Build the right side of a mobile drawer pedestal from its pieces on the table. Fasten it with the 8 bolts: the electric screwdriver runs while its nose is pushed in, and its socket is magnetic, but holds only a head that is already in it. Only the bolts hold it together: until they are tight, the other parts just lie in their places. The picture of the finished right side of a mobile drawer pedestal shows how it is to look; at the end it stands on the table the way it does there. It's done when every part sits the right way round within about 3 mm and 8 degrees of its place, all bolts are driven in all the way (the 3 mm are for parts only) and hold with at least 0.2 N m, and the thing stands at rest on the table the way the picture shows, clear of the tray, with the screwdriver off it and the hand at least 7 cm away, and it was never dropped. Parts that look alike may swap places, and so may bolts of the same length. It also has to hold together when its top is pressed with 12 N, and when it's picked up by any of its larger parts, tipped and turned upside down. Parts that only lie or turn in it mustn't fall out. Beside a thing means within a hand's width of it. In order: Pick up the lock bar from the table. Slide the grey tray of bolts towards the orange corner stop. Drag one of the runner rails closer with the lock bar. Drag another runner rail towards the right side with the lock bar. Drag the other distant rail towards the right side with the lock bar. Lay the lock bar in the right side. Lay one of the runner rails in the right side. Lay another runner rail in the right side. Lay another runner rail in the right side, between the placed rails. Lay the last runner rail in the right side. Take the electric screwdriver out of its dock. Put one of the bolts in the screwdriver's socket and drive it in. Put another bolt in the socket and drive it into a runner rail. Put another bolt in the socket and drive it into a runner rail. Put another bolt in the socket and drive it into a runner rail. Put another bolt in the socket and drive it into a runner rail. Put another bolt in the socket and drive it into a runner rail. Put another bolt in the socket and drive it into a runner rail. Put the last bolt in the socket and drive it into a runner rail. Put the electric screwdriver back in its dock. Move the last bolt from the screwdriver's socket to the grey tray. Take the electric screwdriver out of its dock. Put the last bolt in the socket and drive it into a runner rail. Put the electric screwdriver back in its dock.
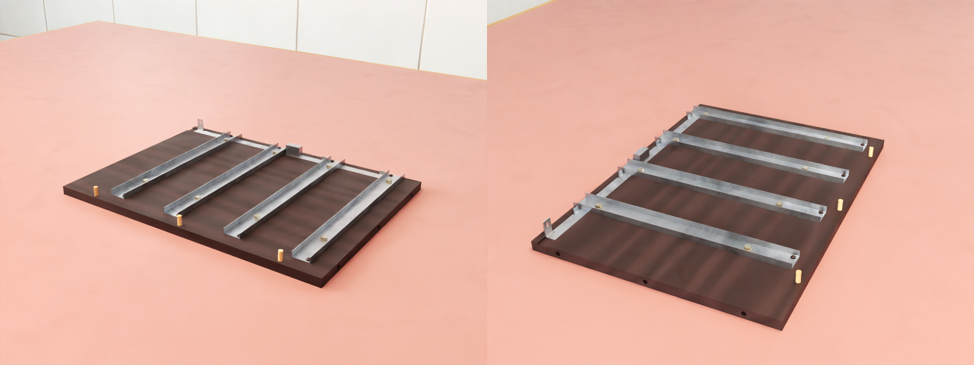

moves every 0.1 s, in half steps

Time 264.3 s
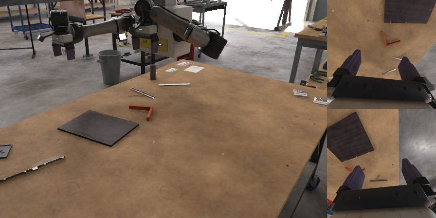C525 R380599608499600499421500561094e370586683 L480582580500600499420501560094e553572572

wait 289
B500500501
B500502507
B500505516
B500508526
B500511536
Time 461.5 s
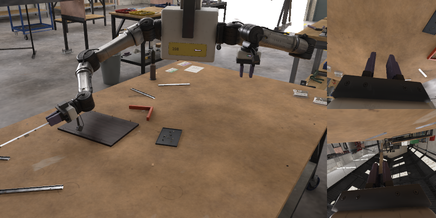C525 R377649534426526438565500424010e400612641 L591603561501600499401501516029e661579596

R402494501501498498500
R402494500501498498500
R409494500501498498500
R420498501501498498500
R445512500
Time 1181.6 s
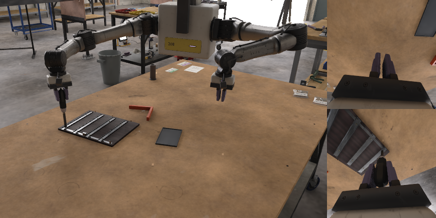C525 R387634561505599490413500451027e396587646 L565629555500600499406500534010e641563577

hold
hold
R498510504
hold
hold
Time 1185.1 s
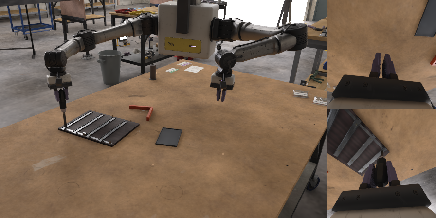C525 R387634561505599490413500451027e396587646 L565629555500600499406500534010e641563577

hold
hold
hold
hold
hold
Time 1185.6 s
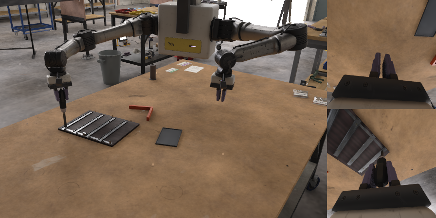C525 R387634561505599490413500451027e396587646 L565629555500600499406500534010e641563577

hold
R497512505
hold
hold
hold
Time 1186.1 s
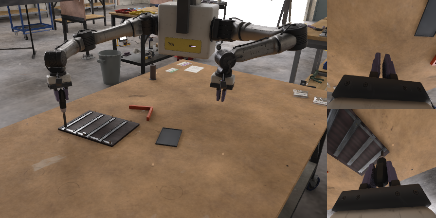C525 R387634561505599490413500451027e396587646 L565629555500600499406500534010e641563577

hold
hold
hold
hold
hold
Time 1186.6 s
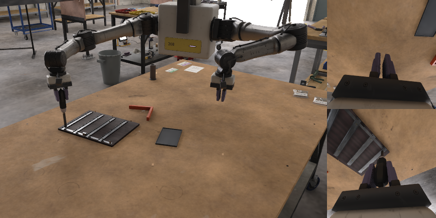C525 R387634561505599490413500450027e396587646 L565629555500600499406500534010e641563577

hold
hold
hold
hold
hold
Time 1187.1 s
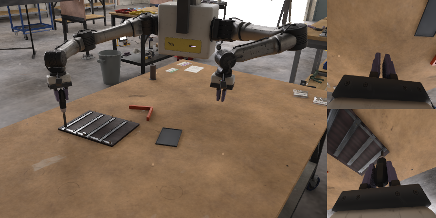C525 R387634560505599490413500451027e396587646 L565629555500600499406500534010e641563577

hold
hold
hold
hold
hold
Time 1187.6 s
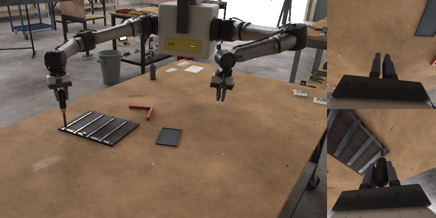C525 R387634560505599490413500451027e396587646 L565629555500600499406500534010e641563577

R497514505
hold
hold
hold
hold
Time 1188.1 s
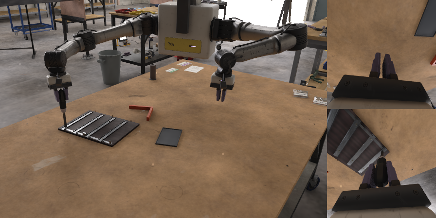C525 R387634560505599490413500451027e396587646 L565629555500600499406500534010e641563577

hold
hold
hold
hold
hold
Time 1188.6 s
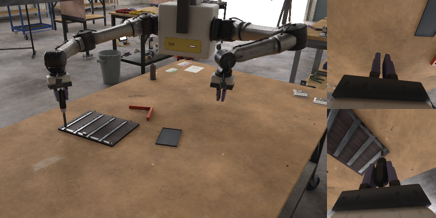C525 R387634560505599490413500451027e396587646 L565629555500600499406500534010e641563577

hold
hold
hold
hold
hold
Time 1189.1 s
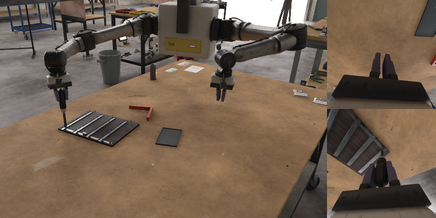C525 R387634561505599490413500451027e396587646 L565629555500600499406500534010e641563577

hold
hold
hold
hold
hold
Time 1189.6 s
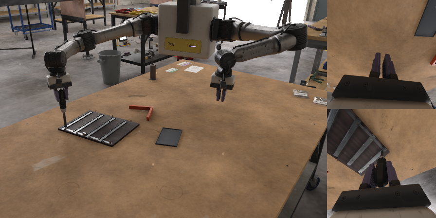C525 R387634560505599490413500451027e396587646 L565629555500600499406500534010e641563577

hold
hold
hold
hold
hold
